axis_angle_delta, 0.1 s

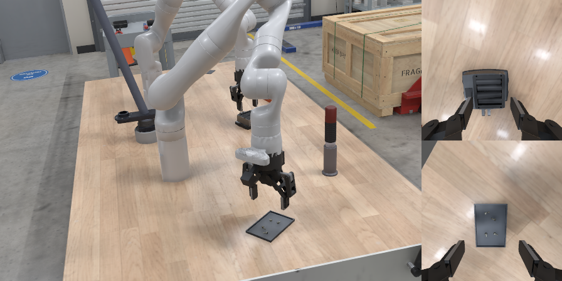R 259 -694 82, 0 0 -100, -62 78 0, 85. L 387 -17 87, 0 0 -100, -93 -36 0, 63. Camera -45 -1741 753, 14 90 -41, 98 -20 -9

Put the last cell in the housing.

left gripper: 2.3
